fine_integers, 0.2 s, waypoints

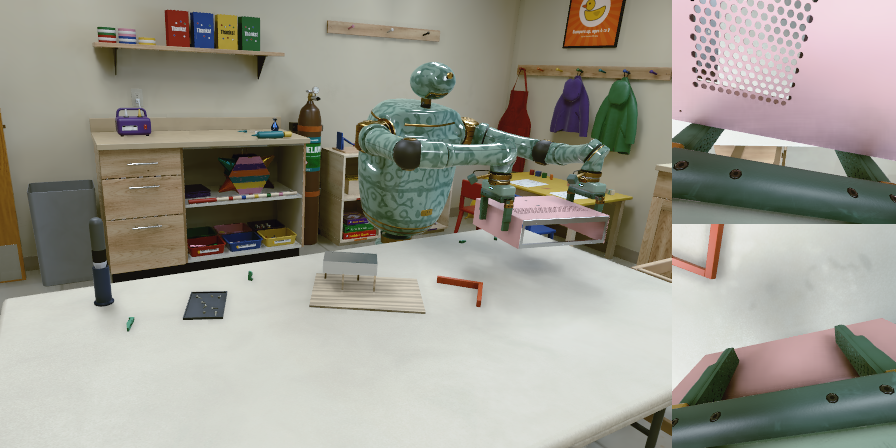R 516 -80 168, 0 0 -100, -95 32 0, 110. L 623 234 169, 0 0 -100, -95 32 0, 110. Base. Camera 1436 -1350 600, -77 56 -30, 58 82 4
51641,-7954,16837,-18247,25563,29,10999,62335,23443,16878,18252,-25565,-79,10965,0,0,0

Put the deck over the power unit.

52760,-8548,18466,-18535,25261,-3,11000,62228,20861,18497,18505,-25446,84,10977,0,12,5
